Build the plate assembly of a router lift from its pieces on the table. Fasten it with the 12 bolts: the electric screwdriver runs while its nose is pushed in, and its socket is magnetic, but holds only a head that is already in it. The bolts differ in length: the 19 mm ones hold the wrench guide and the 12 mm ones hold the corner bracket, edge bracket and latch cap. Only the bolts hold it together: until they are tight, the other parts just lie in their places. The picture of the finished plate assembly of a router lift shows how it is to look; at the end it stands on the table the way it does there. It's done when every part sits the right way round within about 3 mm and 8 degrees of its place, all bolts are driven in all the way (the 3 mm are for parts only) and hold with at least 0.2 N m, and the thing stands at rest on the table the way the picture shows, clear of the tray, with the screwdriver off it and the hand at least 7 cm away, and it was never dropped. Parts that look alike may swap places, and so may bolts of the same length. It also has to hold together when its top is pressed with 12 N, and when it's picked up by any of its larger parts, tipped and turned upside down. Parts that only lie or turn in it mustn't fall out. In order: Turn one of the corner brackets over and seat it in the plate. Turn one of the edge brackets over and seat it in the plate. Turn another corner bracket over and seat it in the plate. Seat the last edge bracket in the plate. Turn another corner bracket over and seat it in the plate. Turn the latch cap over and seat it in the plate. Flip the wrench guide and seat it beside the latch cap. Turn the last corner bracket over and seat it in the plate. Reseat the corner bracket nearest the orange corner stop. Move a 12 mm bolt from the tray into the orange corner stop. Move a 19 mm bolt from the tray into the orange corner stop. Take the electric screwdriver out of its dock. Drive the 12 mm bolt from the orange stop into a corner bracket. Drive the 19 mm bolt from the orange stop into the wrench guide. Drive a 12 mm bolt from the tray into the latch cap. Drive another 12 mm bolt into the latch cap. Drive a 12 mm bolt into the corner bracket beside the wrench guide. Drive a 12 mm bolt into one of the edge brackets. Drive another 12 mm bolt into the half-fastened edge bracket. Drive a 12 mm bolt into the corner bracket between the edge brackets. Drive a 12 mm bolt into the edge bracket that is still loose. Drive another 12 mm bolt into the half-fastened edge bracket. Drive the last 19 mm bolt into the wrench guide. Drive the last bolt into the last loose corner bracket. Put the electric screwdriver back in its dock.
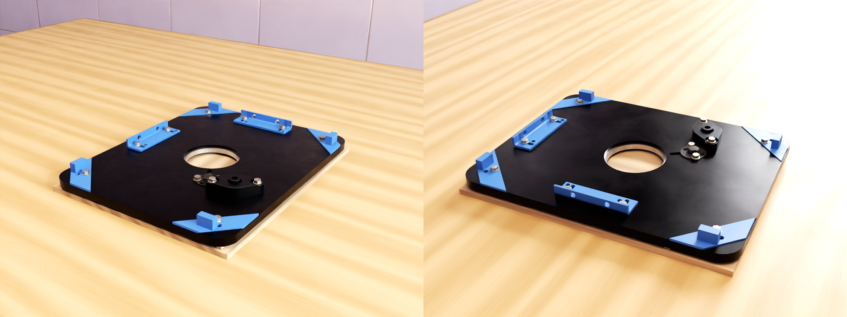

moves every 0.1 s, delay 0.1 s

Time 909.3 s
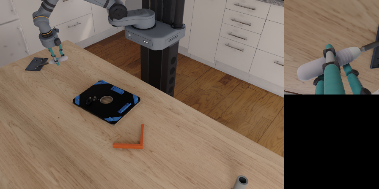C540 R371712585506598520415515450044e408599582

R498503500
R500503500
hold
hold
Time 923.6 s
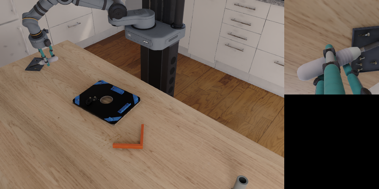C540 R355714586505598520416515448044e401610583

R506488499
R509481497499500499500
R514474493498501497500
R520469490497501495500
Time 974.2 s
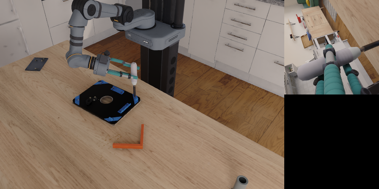C540 R493682504596527497475583451044e437609529

hold
hold
hold
hold
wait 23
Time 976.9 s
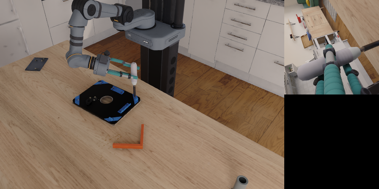C540 R493682504596527497475583451044e437609529

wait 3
R499501500
R499502500
R500502501
R500502501
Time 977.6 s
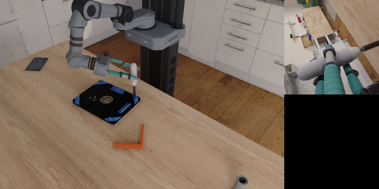C540 R493683504596527497475583451044e437610529

R500502500
R499502500
hold
R500501500
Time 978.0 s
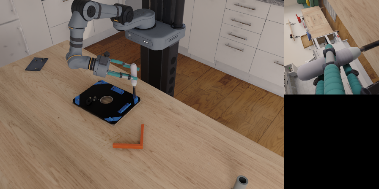C540 R493683504596527497475583451044e436610529

R500501500
R500502500
R500502499
R500502499
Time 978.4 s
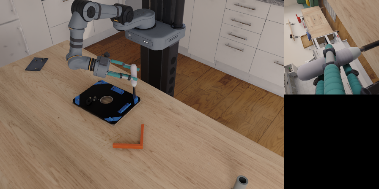C540 R493684504596527497475583451044e436611529

R500502500
R500502501
R500502501
R500502501
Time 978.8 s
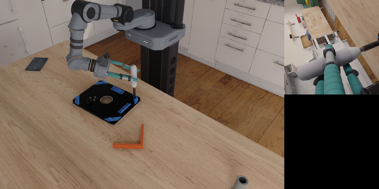C540 R493685504596527496475583451044e436612528

R500500500
hold
hold
hold
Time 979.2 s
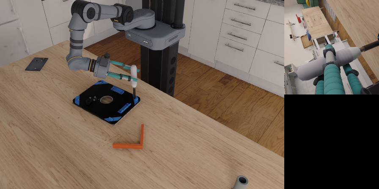C540 R493685504596527496475583451044e436612528

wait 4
R500501501
R500503501
R500504501
hold
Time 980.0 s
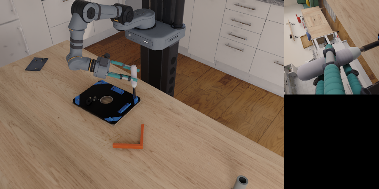C540 R493686504596527496475583450044e436612528

R500503500
R500504500
hold
R500504500
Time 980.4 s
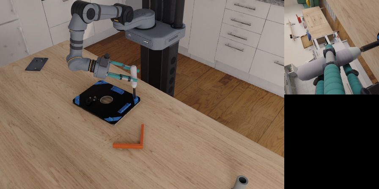C540 R493686504596527496475583451044e436613528

hold
R501504500
hold
R500504501
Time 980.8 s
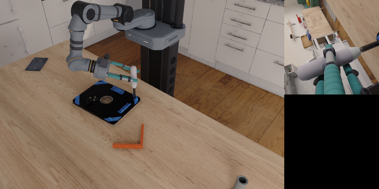C540 R493687504596527496475583451044e436613528

hold
R500504500
hold
R501505500
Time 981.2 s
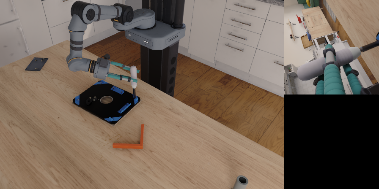C540 R493687504596527496475583451044e436614528

hold
hold
hold
hold
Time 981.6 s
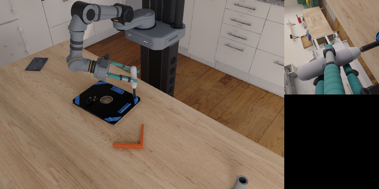C540 R493687504596527496475583451044e436614528

hold
hold
R500505500
hold
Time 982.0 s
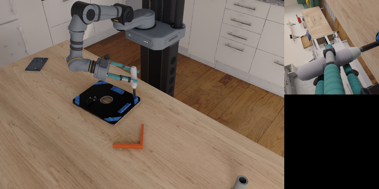C540 R493687504596527496475583451044e436614528

hold
hold
hold
R501505501
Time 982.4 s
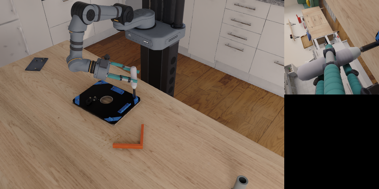C540 R493687504596527496475583451044e436614527

hold
hold
hold
R500505500
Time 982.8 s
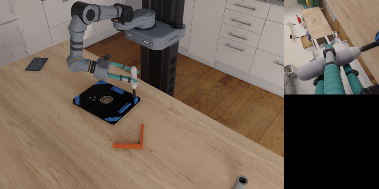C540 R493687504596527497475583450044e436614527

hold
hold
hold
hold
hold
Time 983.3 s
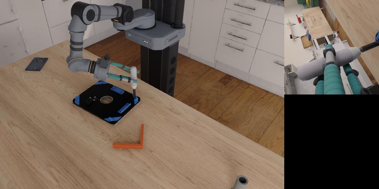C540 R493687504596527496475583451044e436614527

hold
hold
hold
hold
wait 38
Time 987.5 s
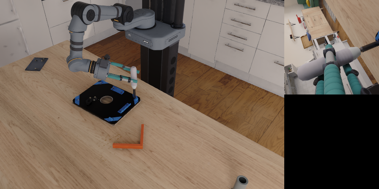C540 R493687504596527496475583451044e436614527

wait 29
R500504501
R500502501
R500498501
R500493501
R496489504500500502500
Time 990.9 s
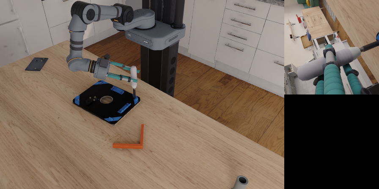C540 R493686504596527496475583450044e436613528

R490485508500501503500
R481485516499502506500
R474488522498502508500
R467491527498502510500
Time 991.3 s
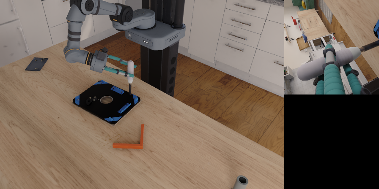C540 R486681510593536493466580450044e434602537

R463495531497502512500
R459497533497502513500
R458499534498502513500
R458501535499502514500
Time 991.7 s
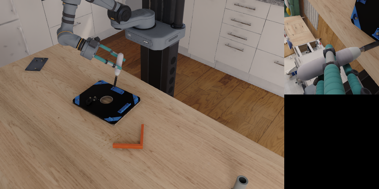C540 R469679524584552488449570449044e430590554

R458502535500501514500
R458502535501501513500
R457503533501501513500
R458503532501501513500
